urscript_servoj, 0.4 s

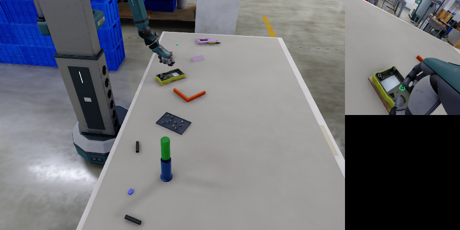R joints 104 52 114 -25 18, -50 -524 835, 17 -9 -98, -48 -88 0, 15, tips 17 26 107, 17 68 108, 6 43 74. Torso joints 710. Base. Camera -1312 -725 1551, 74 10 -66, 13 -99 0
servoj([1.8230, 0.9138, 1.9900, -0.4339, 0.3124])
rq_move(216)
set_thumb([0.017, 0.026, 0.107])
set_index([0.017, 0.068, 0.108])
set_middle([0.006, 0.043, 0.074])
set_torso([0.710])
set_base([0.000, 0.000, 0.0000])

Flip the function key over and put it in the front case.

rq_move(215)
set_middle([0.006, 0.044, 0.074])
set_base([0.121, 0.000, -0.0005])
